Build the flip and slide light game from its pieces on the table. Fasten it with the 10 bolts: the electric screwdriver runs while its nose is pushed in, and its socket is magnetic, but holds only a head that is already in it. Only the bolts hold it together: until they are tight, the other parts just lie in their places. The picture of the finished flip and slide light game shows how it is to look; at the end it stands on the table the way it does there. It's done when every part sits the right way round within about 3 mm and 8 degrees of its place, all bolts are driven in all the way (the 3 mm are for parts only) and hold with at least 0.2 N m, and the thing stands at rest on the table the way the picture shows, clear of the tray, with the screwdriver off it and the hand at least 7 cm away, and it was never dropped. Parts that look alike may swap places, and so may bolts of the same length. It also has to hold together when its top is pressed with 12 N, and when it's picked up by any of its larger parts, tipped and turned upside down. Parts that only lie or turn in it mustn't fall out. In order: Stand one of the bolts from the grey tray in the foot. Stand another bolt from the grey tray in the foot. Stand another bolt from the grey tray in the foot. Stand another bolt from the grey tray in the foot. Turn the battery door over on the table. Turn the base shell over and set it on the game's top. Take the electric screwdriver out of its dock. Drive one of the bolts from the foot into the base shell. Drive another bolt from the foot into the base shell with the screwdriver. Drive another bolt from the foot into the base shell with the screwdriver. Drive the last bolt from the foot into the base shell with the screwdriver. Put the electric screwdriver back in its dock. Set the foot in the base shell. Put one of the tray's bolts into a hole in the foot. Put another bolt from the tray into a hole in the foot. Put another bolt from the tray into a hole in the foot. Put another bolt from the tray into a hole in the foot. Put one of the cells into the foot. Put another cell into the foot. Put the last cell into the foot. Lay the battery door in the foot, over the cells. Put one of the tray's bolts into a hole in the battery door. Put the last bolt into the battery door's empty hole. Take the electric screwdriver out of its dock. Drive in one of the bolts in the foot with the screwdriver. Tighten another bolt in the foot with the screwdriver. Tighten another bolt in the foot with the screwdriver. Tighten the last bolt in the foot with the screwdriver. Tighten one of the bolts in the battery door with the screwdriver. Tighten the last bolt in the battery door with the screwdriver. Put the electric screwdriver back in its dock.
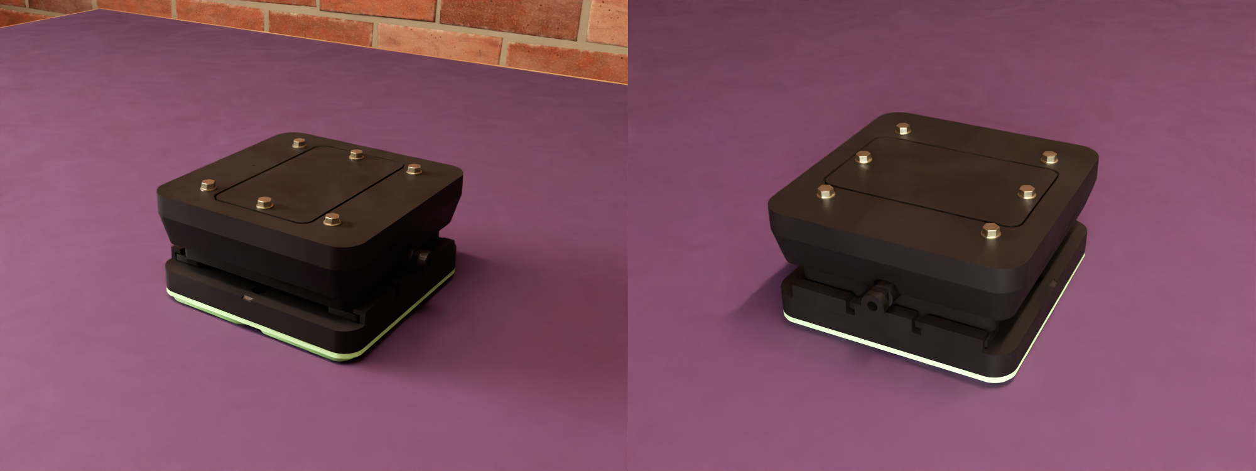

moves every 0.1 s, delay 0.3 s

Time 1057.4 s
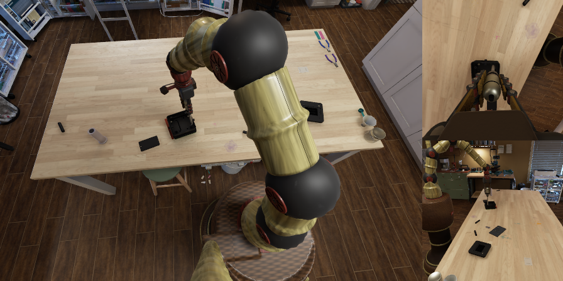C565 R470683378501600502543501410032e512546306

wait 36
R501499500
R501503500
R501507500
R501508500
R502505499
R502501499
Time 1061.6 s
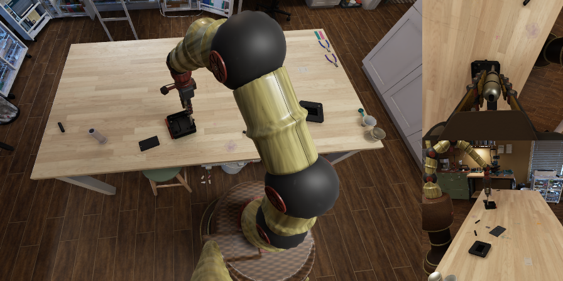C565 R470685378501600502543501410032e512547307

hold
hold
hold
hold
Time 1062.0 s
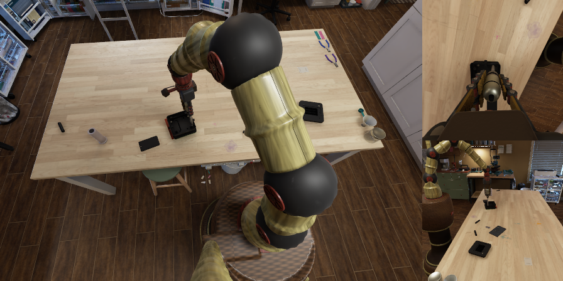C565 R471687378501600502543501410032e511548308

hold
hold
hold
hold
R501498499
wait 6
R501499499
R501501499
R501501499
hold
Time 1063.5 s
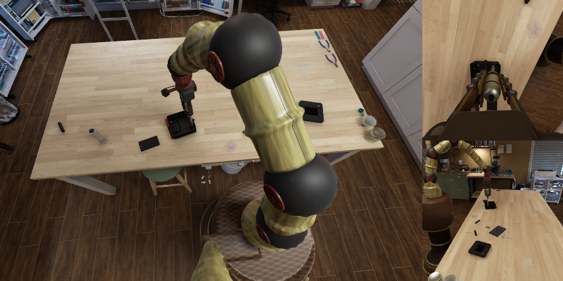C565 R471687378501600502543501410032e511548308

R500498499
R500498499
hold
R501498498
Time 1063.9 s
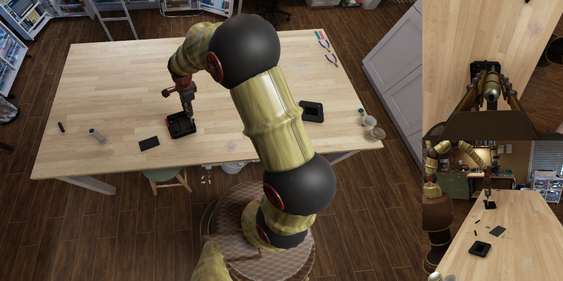C565 R471688378501600502543501410032e511549308

R502498498
R503498498
hold
R502498500
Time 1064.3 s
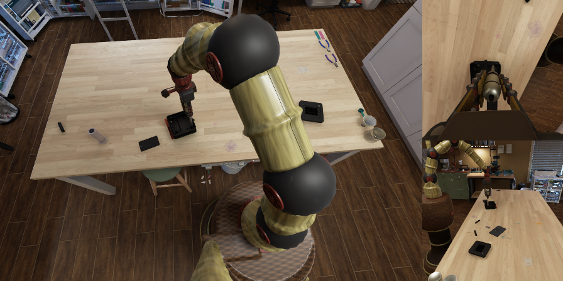C565 R470688378501600502543501410032e511549308

hold
R501498501
R500498500
hold
